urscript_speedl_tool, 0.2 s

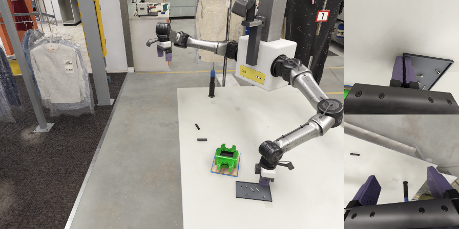R -63 512 1609, 0 100 0, -50 0 86, 94. L 387 863 851, -2 100 -1, -18 -2 -98, 3. Base. Camera 878, -1 50 86, 100 3 0

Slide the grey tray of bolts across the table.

speedl(in_tool([0.000, 0.000, 0.000, 0.00, 0.00, 0.00]), a=5) # right
rq_move(0) # right
speedl(in_tool([0.061, -0.086, 0.000, 0.00, 0.00, 0.00]), a=5) # left
rq_move(255) # left
set_base([0.000, 0.000, 0.00])
